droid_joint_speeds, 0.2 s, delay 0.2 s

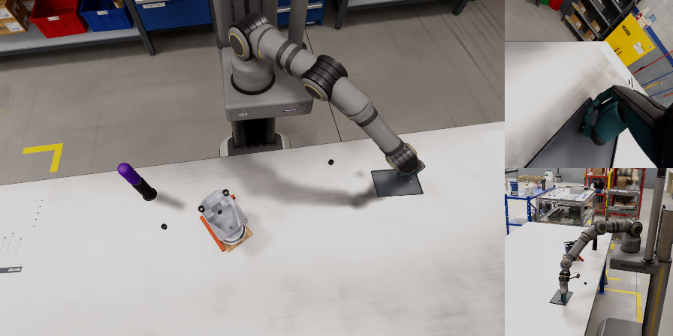R joints -36 79 22 55 20 29 -76, 385 485 0, 1 0 -100, -12 99 0, 0, tips 15 34 89, 16 45 90, 5 38 53. Torso joints 579. Base. Camera 754 -33 870, -46 0 -89, 9 100 -4

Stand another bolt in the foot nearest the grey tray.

[0.01, -0.08, -0.01, 0.00, -0.01, 0.07, 0.04, 1.00, -0.001, -0.005, 0.001, 0.000, 0.000, 0.000, 0.000, 0.000, 0.000, 0.001, 0.000, 0.000, 0.00]
